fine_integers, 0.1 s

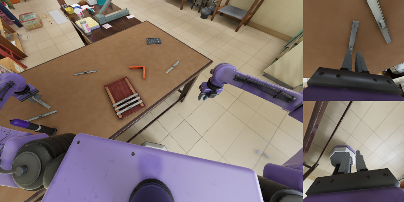R 479 -231 112, 0 0 -100, 16 -99 0, 19. L 295 832 56, -5 37 -93, -94 29 16, 14. Base. Camera 113 12 647, 47 9 -88, 19 -98 0
47879,-23087,11201,-31281,-2448,-55,1862,29542,83188,5624,-17052,23741,4952,1446,0,0,0

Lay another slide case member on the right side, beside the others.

47911,-23091,11181,-31280,-2448,-44,1862,30172,84742,3298,-17030,23717,4973,1446,-1,1,-1
